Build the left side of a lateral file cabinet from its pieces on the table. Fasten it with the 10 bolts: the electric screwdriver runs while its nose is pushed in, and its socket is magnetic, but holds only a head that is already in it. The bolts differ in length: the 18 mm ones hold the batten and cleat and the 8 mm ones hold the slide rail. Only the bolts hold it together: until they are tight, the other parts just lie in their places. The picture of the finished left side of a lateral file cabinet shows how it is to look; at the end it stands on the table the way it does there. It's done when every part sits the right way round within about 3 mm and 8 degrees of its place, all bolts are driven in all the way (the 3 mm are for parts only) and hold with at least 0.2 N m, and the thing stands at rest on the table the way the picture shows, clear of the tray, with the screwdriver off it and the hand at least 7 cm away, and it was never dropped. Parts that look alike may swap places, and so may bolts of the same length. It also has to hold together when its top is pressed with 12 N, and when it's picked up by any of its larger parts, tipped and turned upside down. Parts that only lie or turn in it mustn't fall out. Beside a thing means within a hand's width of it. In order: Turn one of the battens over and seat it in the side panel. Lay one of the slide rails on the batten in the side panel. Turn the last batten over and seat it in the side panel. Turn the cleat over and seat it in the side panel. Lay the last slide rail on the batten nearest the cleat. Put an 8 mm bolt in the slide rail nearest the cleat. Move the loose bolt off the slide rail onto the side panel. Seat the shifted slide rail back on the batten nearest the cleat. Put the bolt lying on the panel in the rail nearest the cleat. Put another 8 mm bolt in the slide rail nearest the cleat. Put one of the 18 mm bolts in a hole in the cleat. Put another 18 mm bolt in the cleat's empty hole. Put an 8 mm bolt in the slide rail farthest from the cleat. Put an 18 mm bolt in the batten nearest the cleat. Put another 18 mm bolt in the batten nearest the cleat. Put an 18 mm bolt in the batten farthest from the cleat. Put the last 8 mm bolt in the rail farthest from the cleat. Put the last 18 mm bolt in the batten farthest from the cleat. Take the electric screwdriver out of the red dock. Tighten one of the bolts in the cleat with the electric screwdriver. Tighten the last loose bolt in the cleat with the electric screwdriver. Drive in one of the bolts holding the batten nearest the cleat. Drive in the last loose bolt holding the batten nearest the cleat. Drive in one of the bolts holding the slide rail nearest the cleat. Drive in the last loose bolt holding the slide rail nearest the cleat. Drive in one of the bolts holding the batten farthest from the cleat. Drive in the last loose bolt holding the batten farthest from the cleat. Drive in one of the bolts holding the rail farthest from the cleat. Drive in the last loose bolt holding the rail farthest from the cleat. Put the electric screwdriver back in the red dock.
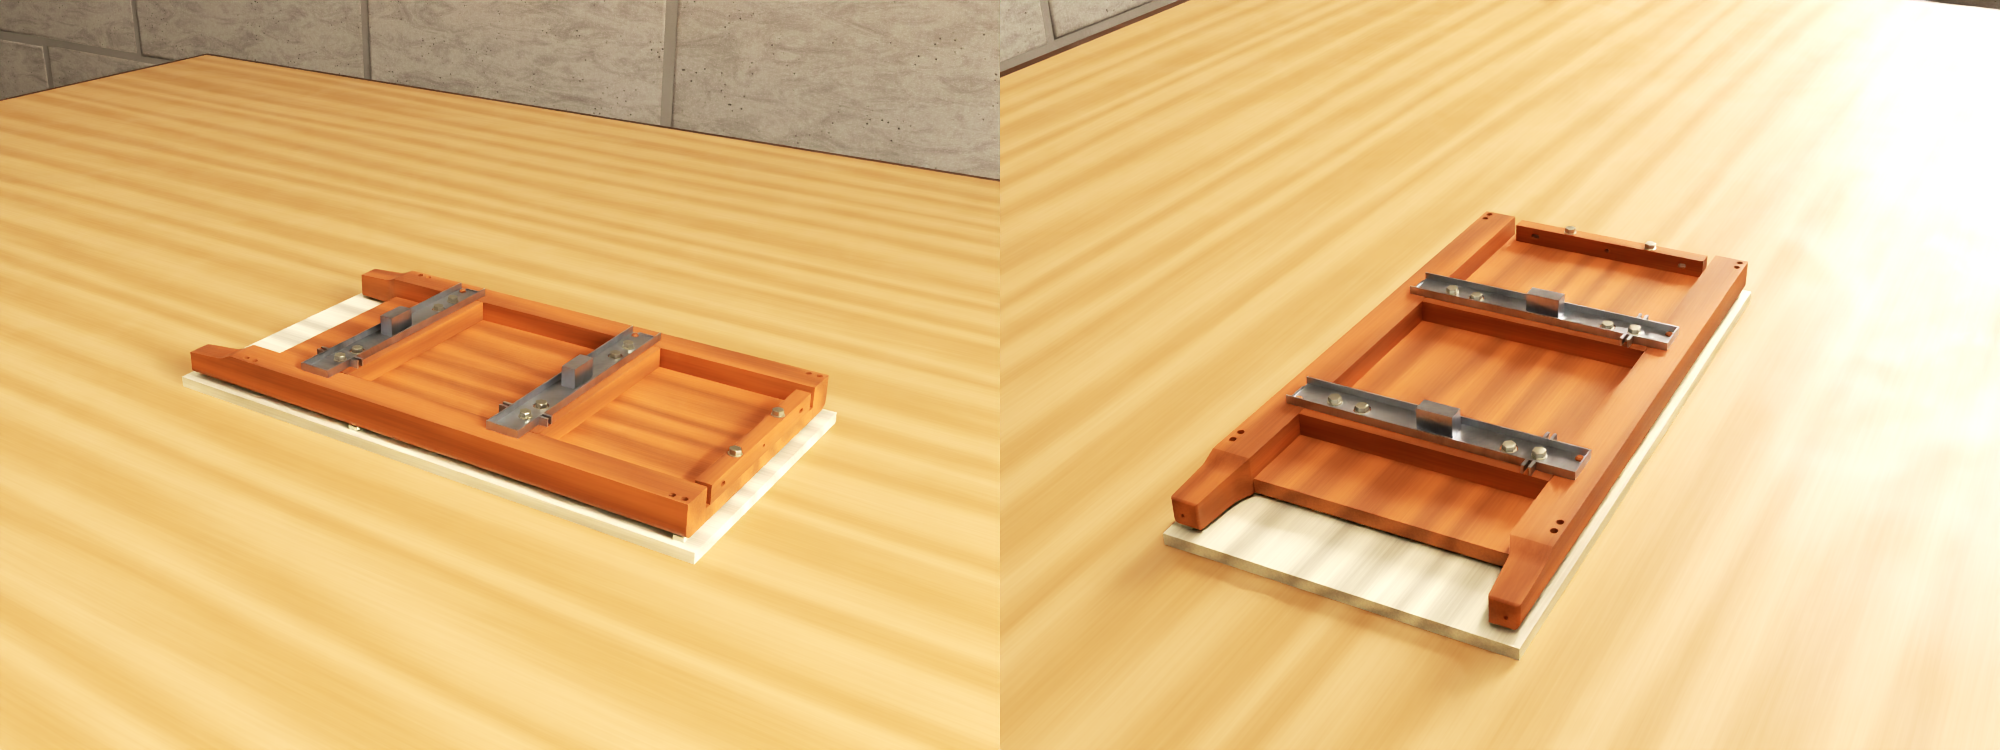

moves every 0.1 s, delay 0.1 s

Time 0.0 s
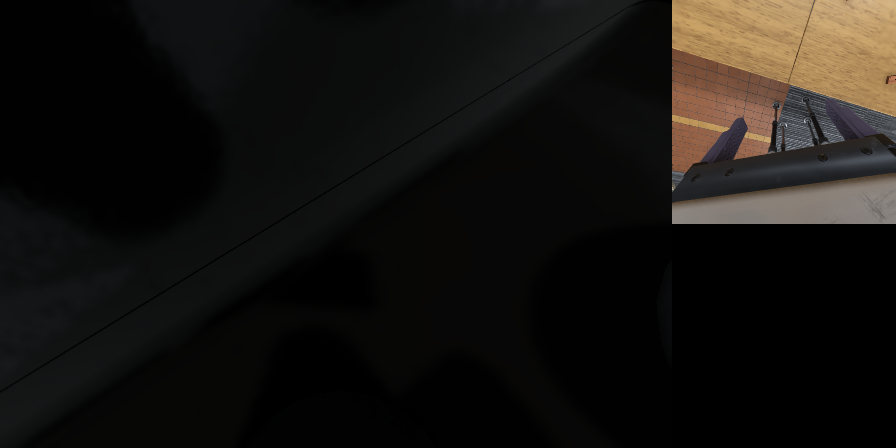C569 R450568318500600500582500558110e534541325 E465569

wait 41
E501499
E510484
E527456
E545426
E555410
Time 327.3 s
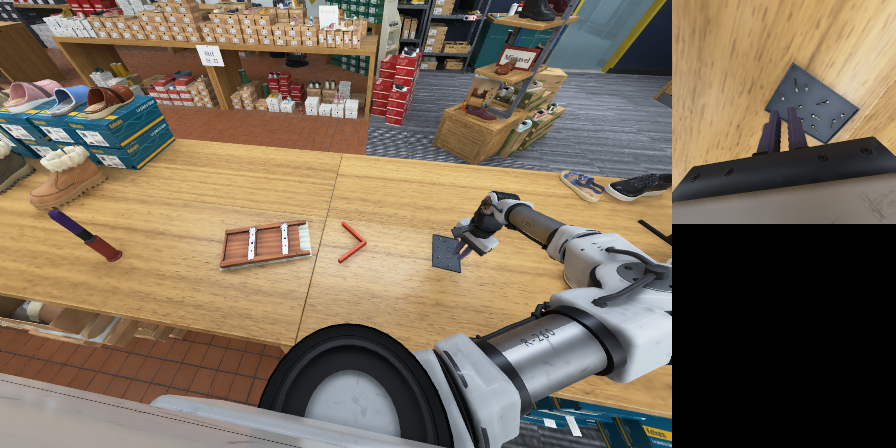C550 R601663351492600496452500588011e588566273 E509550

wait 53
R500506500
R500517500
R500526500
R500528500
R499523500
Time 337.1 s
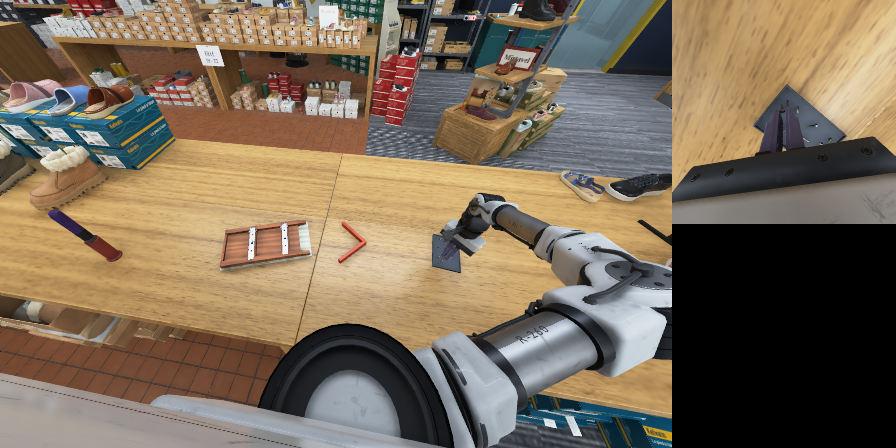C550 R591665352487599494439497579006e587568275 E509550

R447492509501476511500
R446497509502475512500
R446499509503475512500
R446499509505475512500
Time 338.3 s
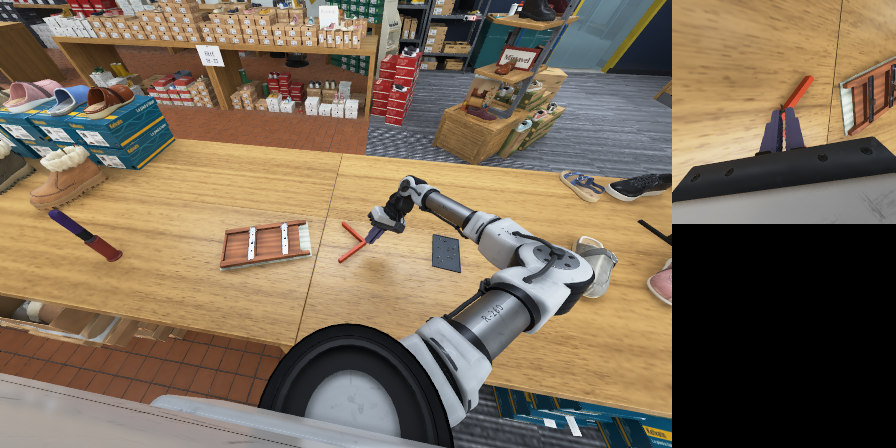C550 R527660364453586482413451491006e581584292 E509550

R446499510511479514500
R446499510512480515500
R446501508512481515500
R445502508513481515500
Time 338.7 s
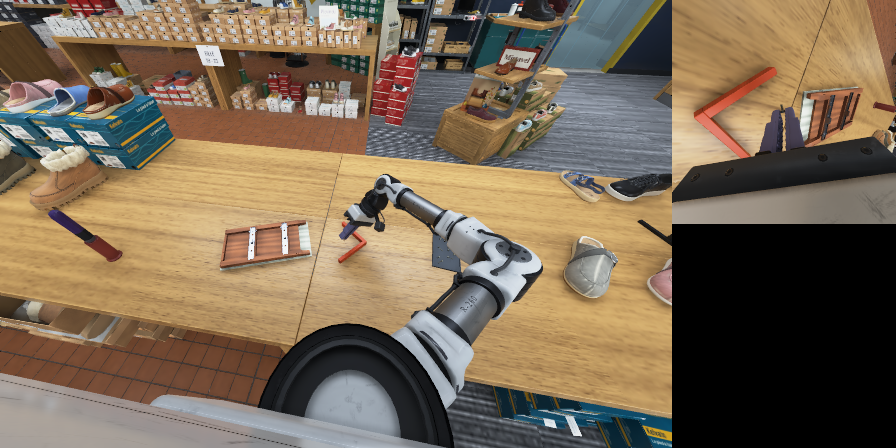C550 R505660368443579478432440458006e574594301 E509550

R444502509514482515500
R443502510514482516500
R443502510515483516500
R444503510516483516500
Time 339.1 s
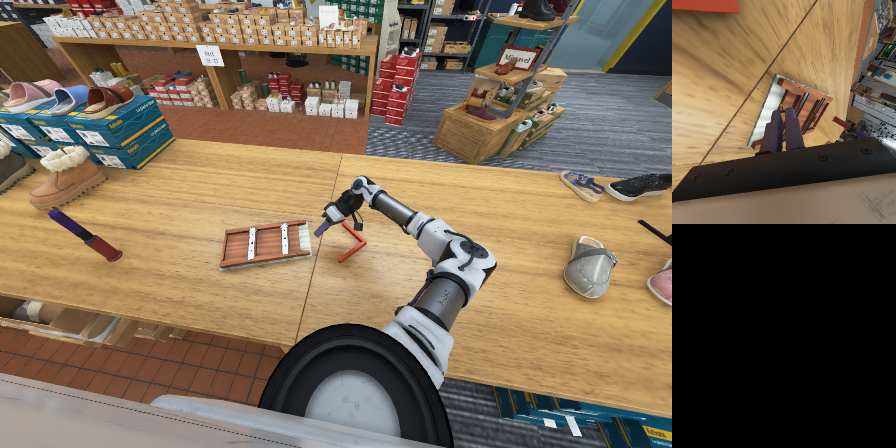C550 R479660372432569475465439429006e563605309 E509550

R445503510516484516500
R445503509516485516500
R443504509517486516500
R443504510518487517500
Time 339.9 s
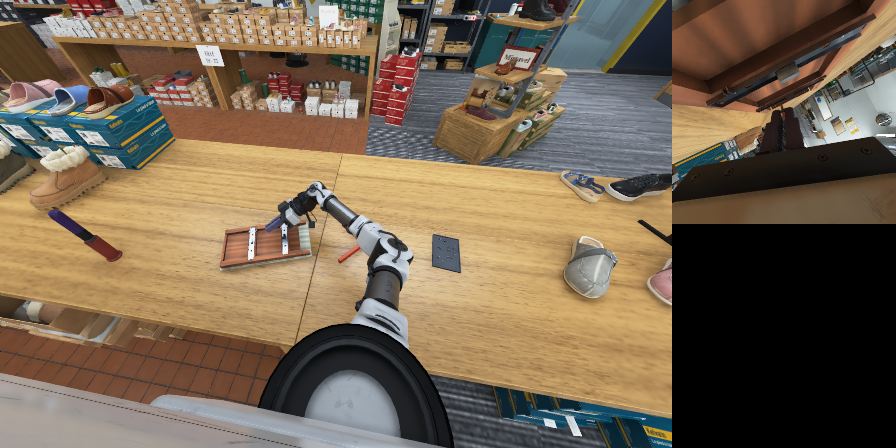C550 R433663380417546469523478405006e530621323 E509550

R467507507512494510500
R480509504507497507500
R491507502504499503500
R497504500
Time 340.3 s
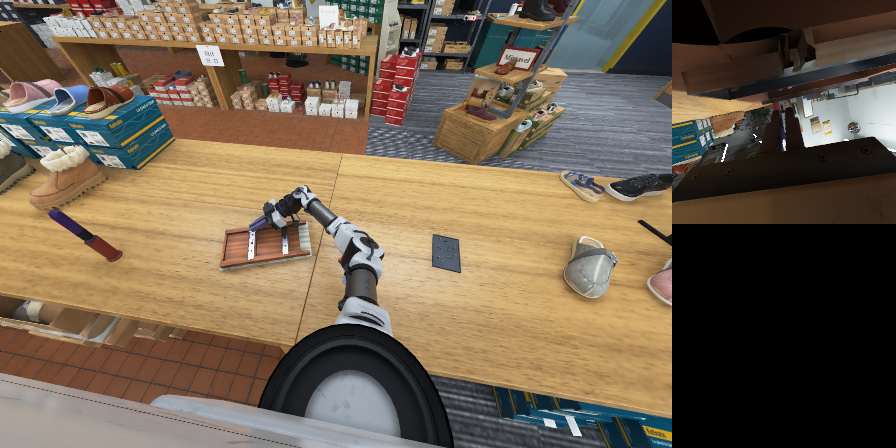C550 R419666383413539468535499406006e515624326 E509550

R501502500500500500500
R501501500
hold
hold
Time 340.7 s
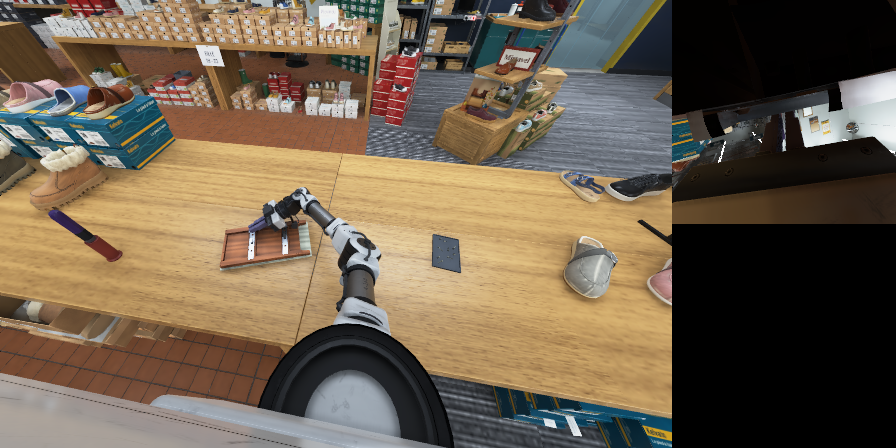C550 R418667383413538468535501406006e514624326 E509550

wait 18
R500499501
hold
hold
hold
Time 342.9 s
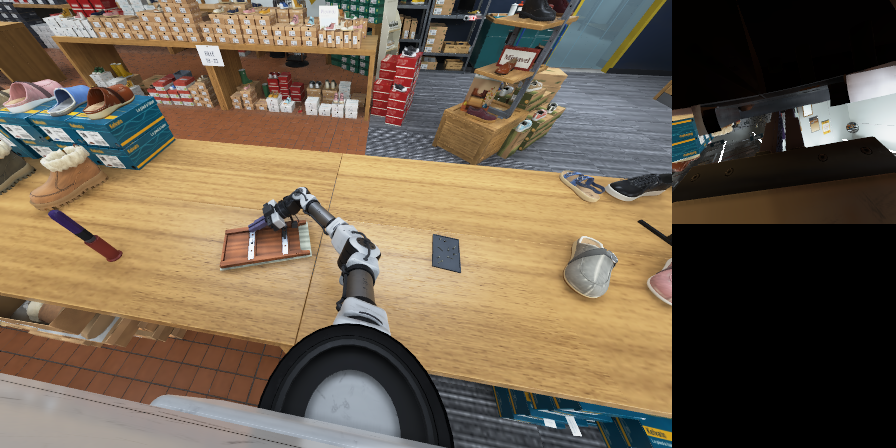C550 R418666383413538468535501406006e514624326 E509550

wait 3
R501500500
hold
R501501500
R501502500
R500503500
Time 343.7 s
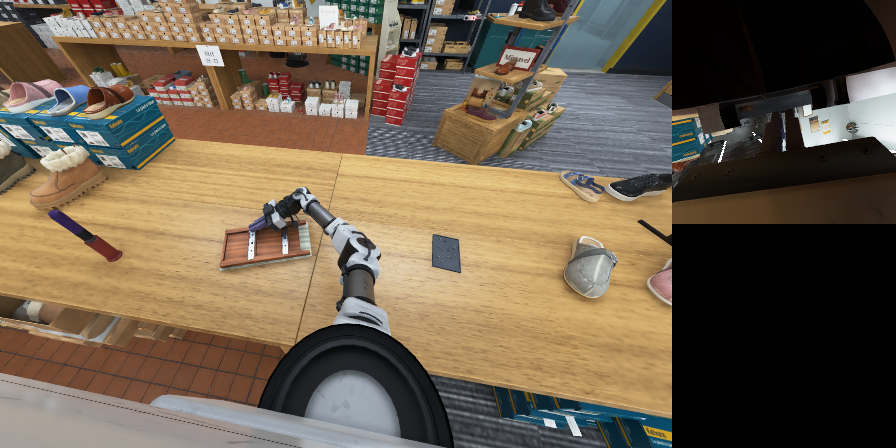C550 R418667383413538468535501406006e514624326 E509550

R500503500
hold
R500502500
R500503500
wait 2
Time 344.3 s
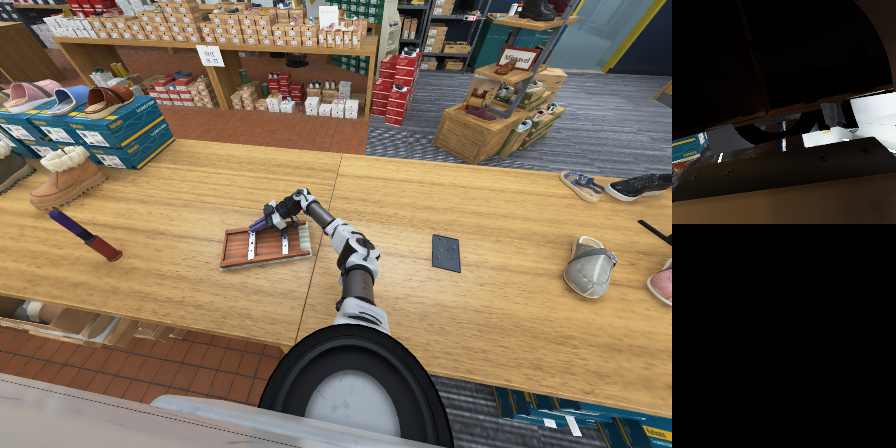C550 R419667383413537468535501406006e513624326 E509550

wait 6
R500502499
R500501500
hold
R499501501
hold
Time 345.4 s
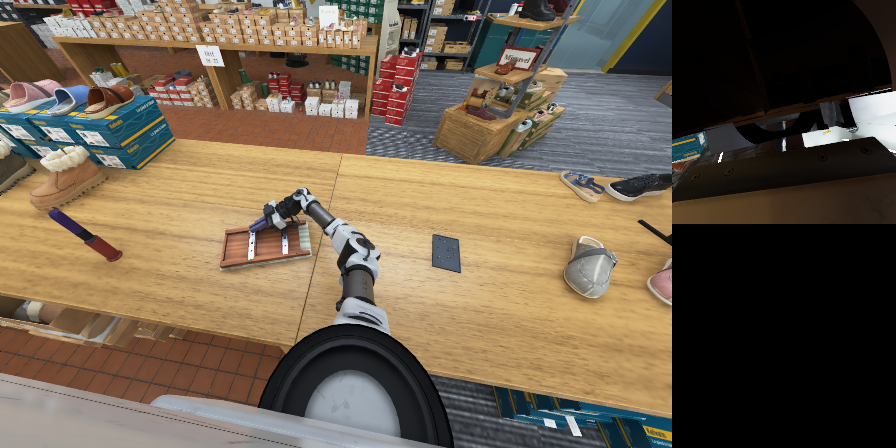C550 R419667383413538468535501406006e514624326 E509550

R498501500
R498501499
R499500498
R500500498
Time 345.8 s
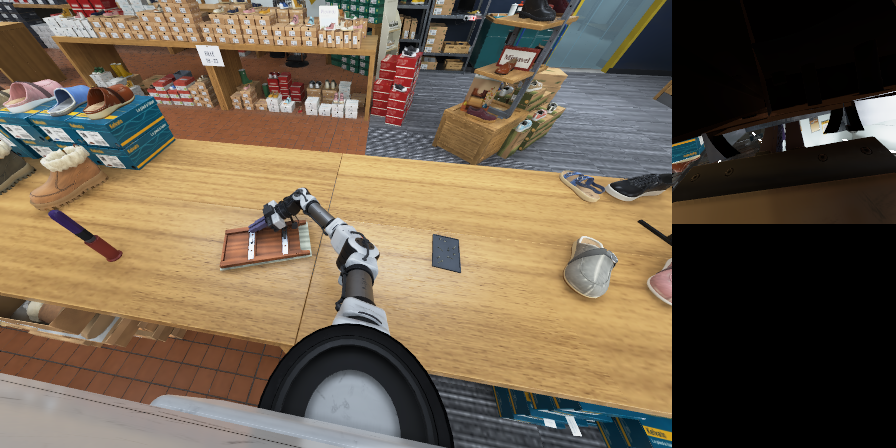C550 R418668383413538468535501406006e513624326 E509550

R501500498
hold
R502500499
hold
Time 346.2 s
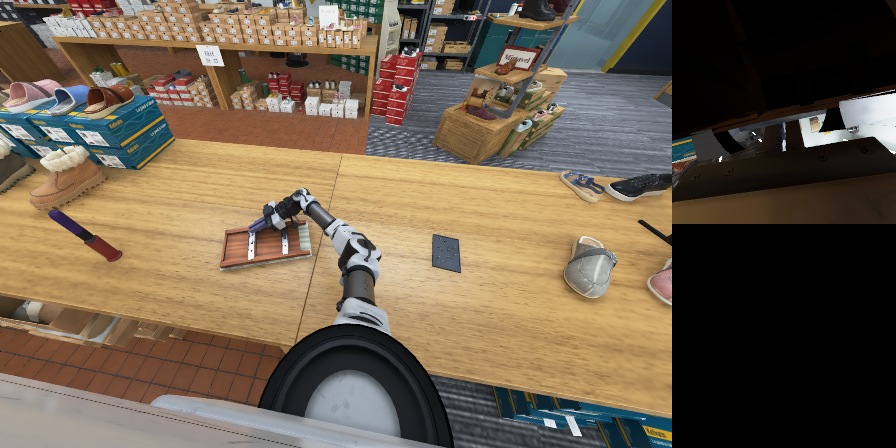C550 R418667383413538469534501406006e514625325 E509550

R502500500
R502501501
R501501502
hold
R499501501
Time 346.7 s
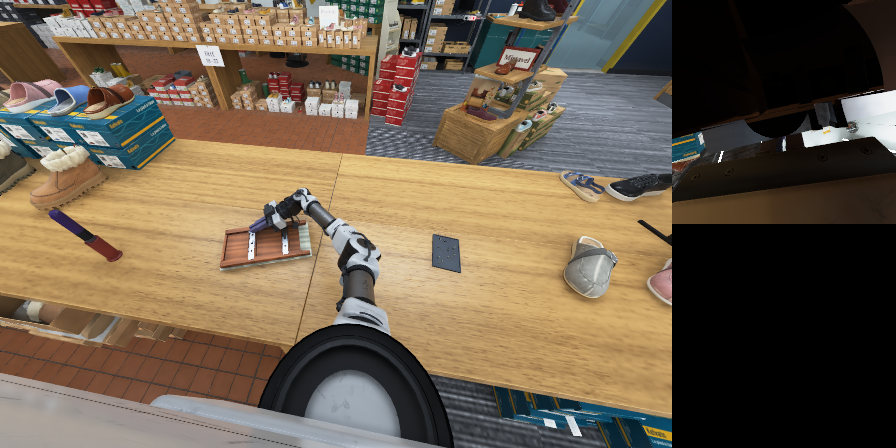C550 R419667383413538468535501406006e514625326 E509550

R498501501
hold
R499501500
R500501499
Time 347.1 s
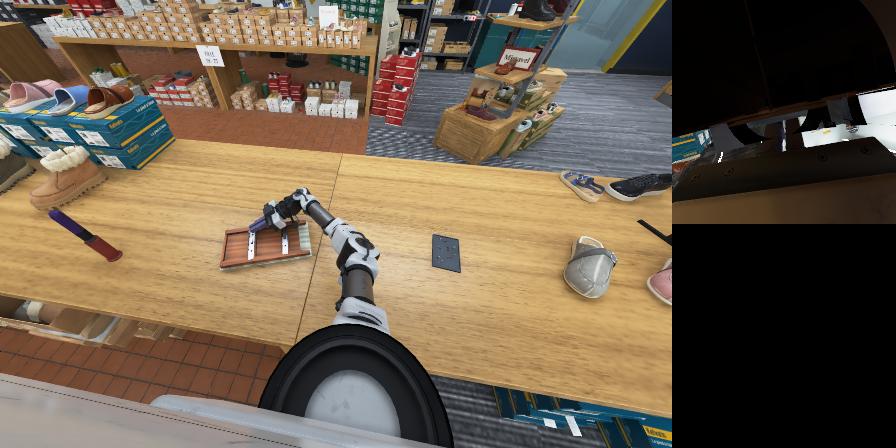C550 R418667384413538468535501406006e513624326 E509550

hold
R500502499
hold
hold
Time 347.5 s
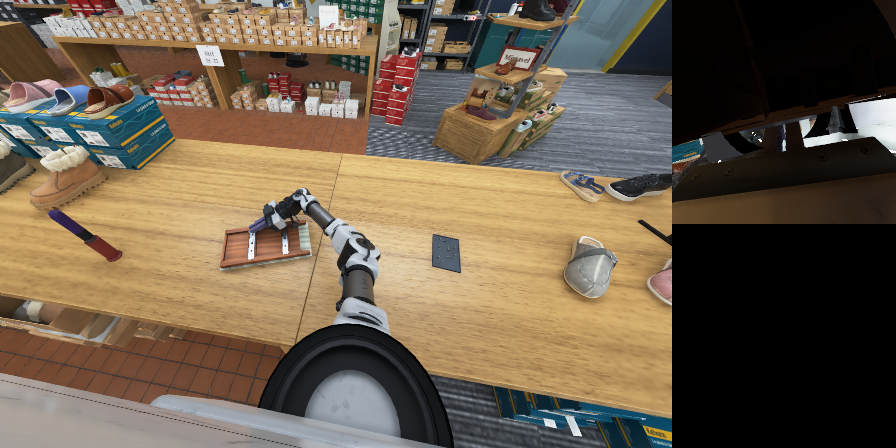C550 R418668383413538468535501406006e514625326 E509550

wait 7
R500500500500500500514
R500500500500500500505
hold
hold
hold
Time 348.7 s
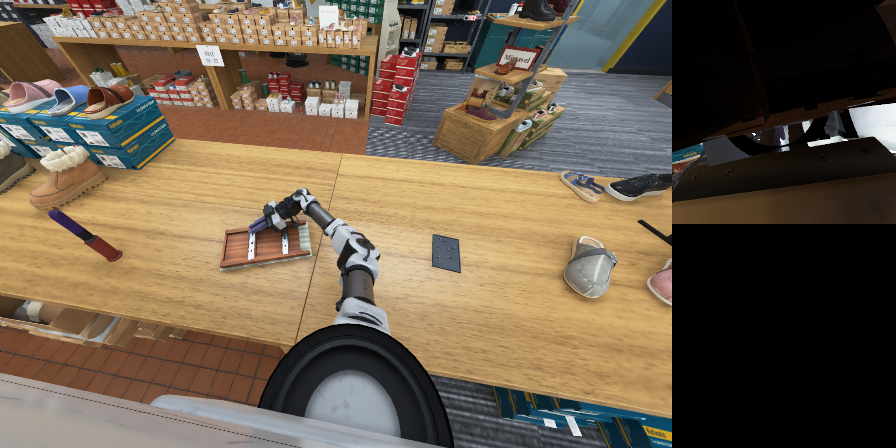C550 R418668383413538468535501406019e513625326 E509550

hold
hold
hold
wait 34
R500498500
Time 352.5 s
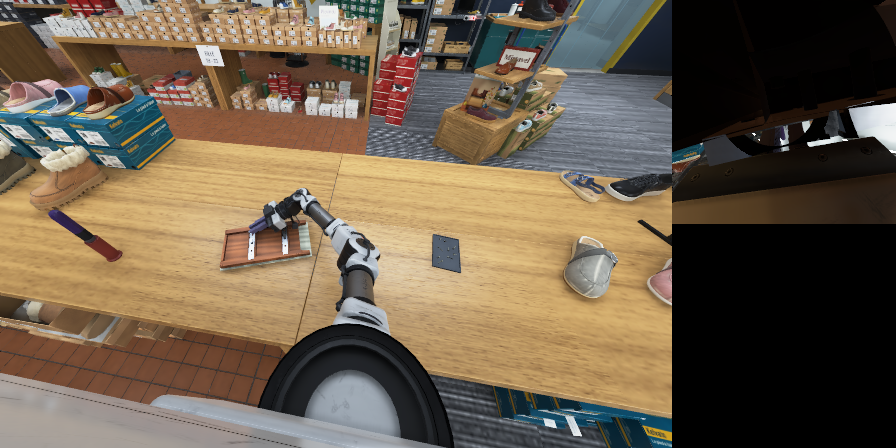C550 R418668383413538468535501406011e513625326 E509550

R500495500
R503491500
R509488500501500498500
R520487500501500496500
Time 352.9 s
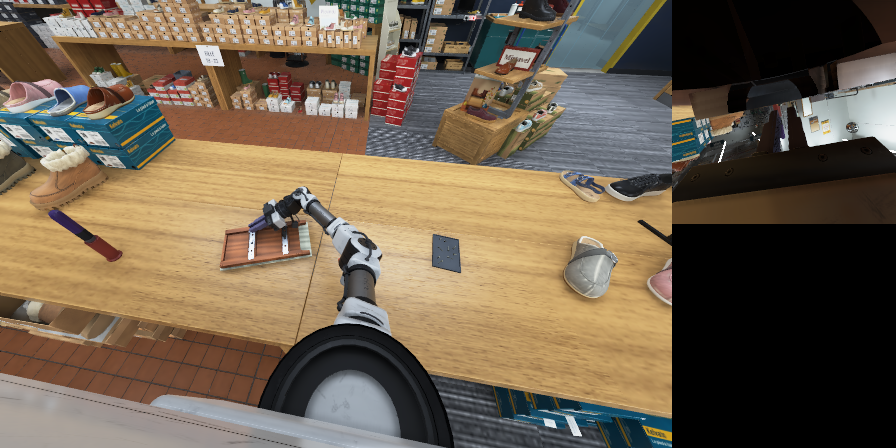C550 R419666383413538468535501406011e515624326 E509550

R533490500501500493500
R545495499501501491500
R552499498502501489500
R556500497502501489500
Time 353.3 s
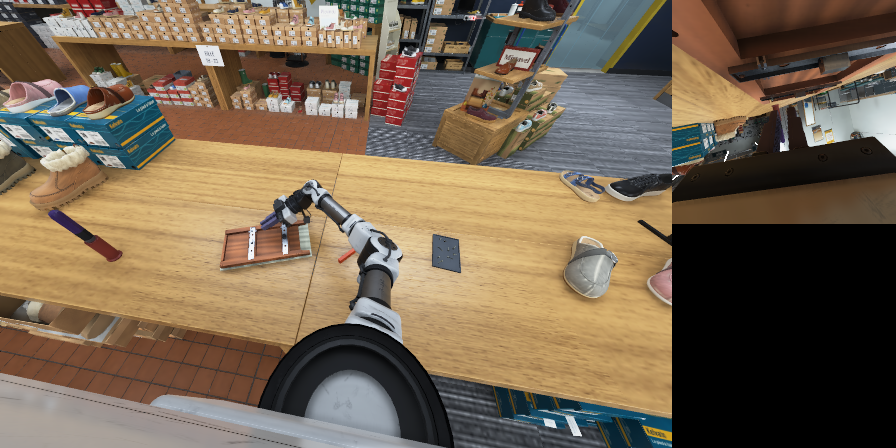C550 R434662383417548470533499406011e526622324 E509550

R558499498502500488500
R559499499502500488500
R558498499502501488500e534481490
R557498499502501489500
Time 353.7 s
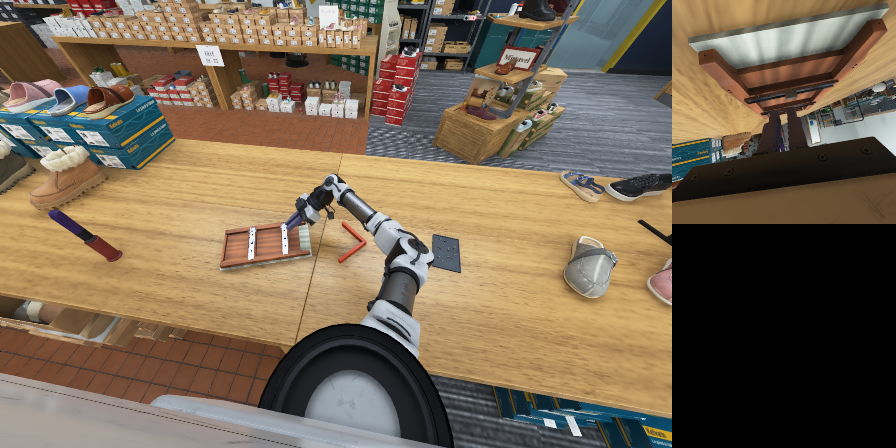C550 R454662382425560472532497405011e542617320 E509550

R557498499502501488500
R557498499502501488500
R557497499502501488500
R557497499502501489500
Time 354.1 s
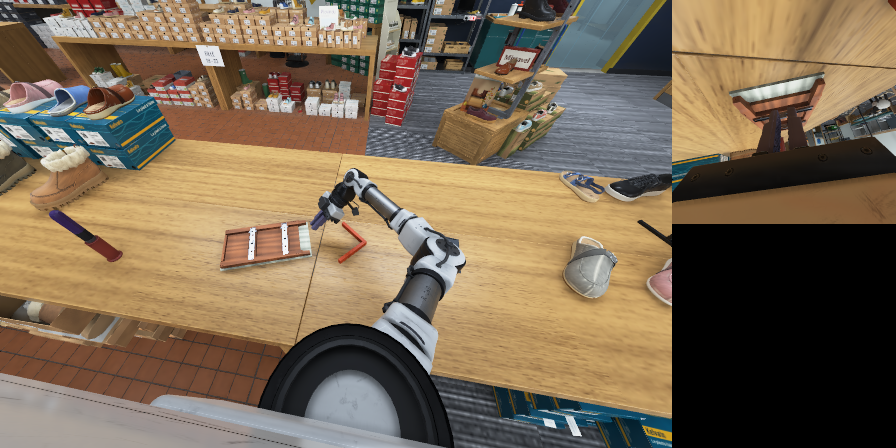C550 R478661381436573476529495405011e555610314 E509550

R557498498502501489500
R557498498502502488500
R556499497503502488500
R556501498503502488500
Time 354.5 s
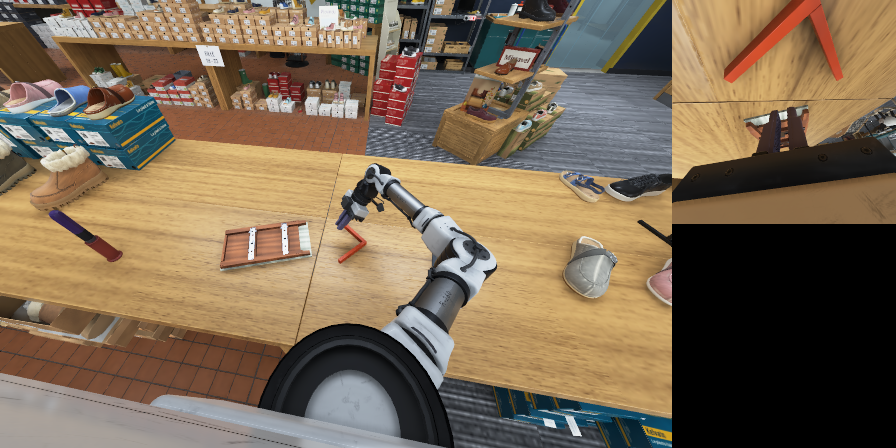C550 R504660381449584480526493404011e565603309 E509550

R557502498503501489500
R557502498502501489500
R558502498503502489500
R557502499503502488500
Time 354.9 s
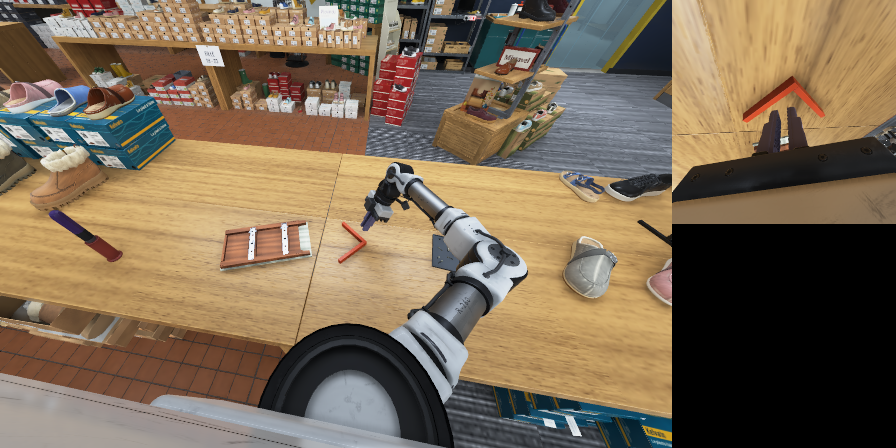C550 R525661380461591484523493403011e572597302 E509550

R557502499503502488500
R556502499503502488500
R556502498503502489500
R556503498503502489500
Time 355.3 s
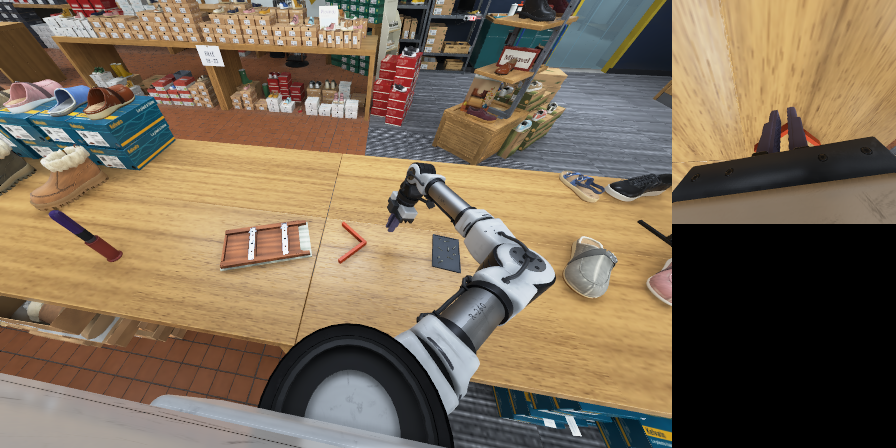C550 R548662379476596490519494402011e577592297 E509550

R556503500504502489500
R557504500504502488500
R558502499504502488500
R557501498504502489500
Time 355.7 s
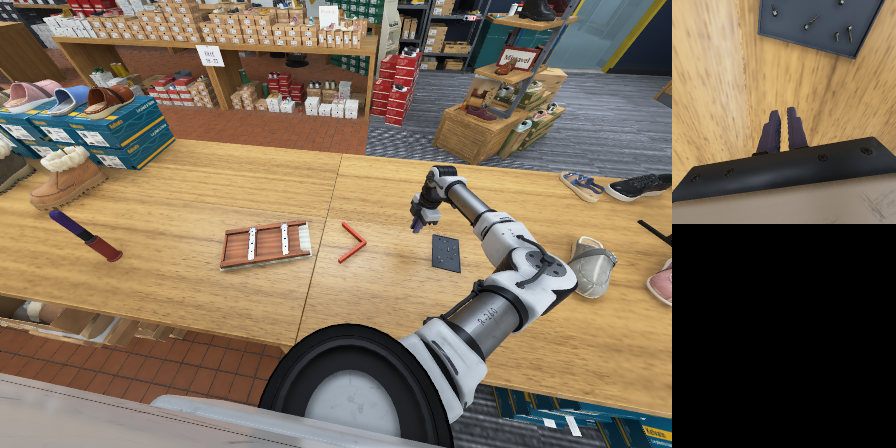C550 R574663379493600495515497401011e580589293 E509550

R553502497504502490500
R545502498503502491500
R531501499502501493500
R518500500
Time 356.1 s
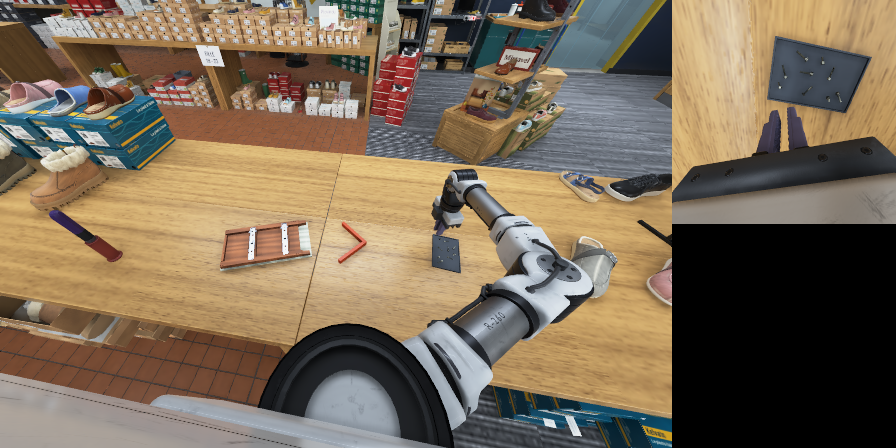C550 R595664378506600500512499401011e582587289 E509550

R507500500501500498500
hold
hold
hold
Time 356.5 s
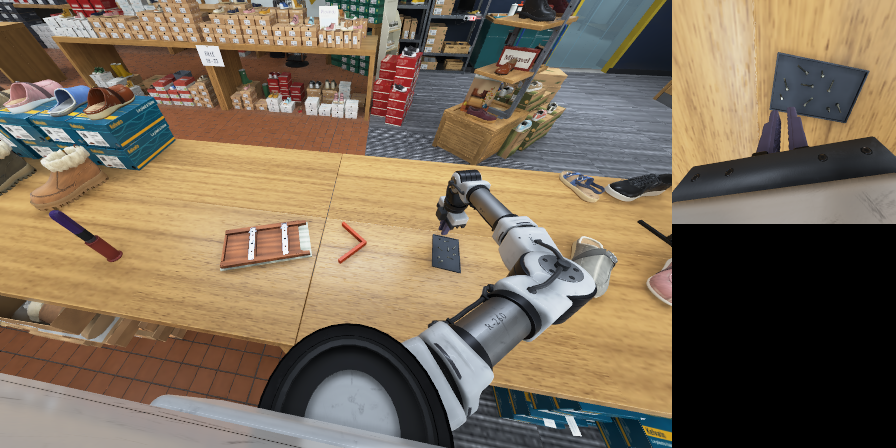C550 R597664378509600501512500401011e582586289 E509550

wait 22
R500505500
R500516500
R500525500
R501528501500501500500
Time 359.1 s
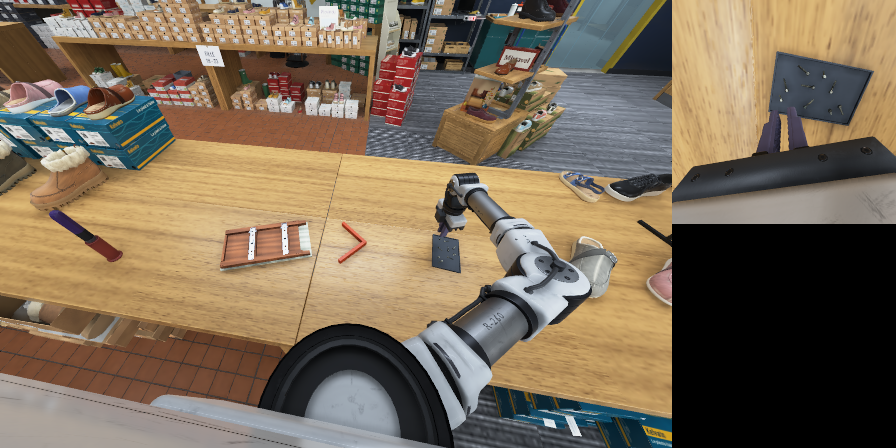C550 R598668377509600501512500401011e582588289 E509550

R501524501
R500515500
R500508500
R500504500
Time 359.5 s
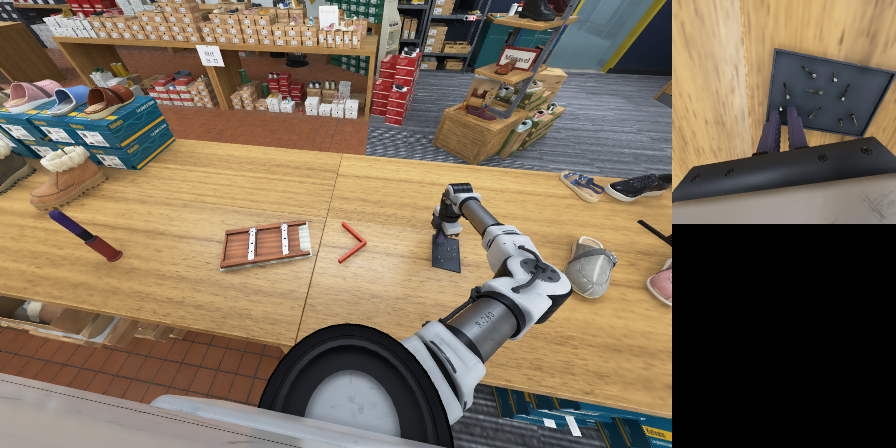C550 R598676378509600501511500401011e580592291 E509550

R500503501
R500502501
hold
R500501500
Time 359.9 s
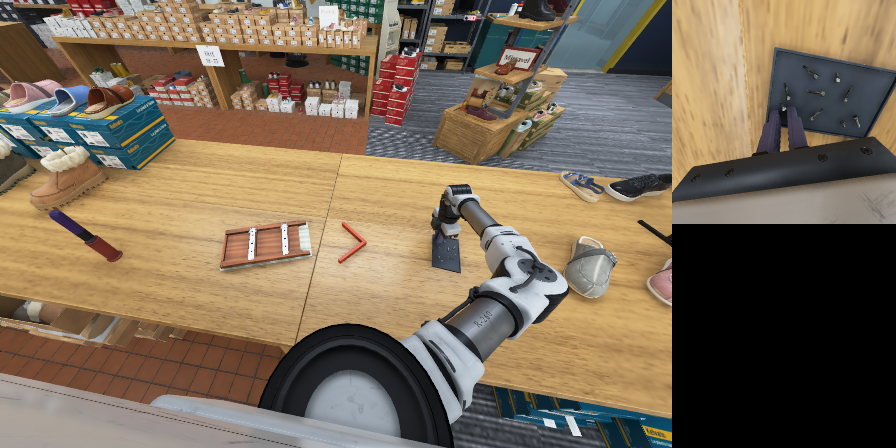C550 R598677378509600501511500401011e580593291 E509550

hold
hold
hold
hold
R500501500500500500489
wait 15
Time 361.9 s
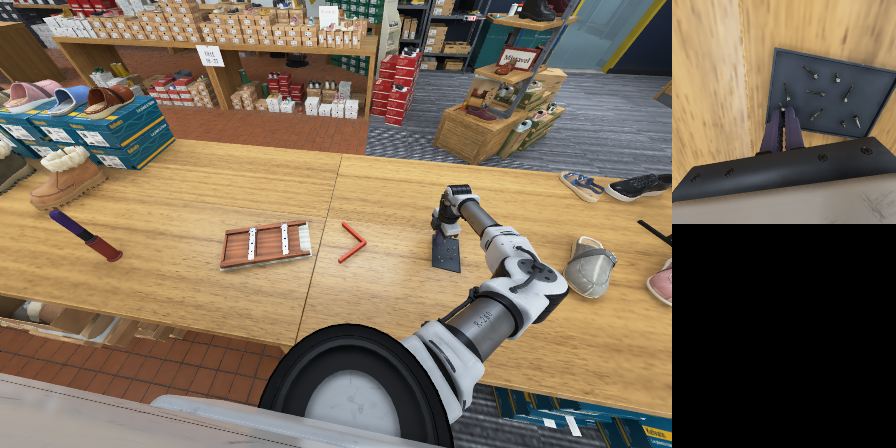C550 R598677378509600501511500401006e580593291 E509550

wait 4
R500499500
R500495500
R497488500499500501500
R491480499499499502500
R481474498498499504500
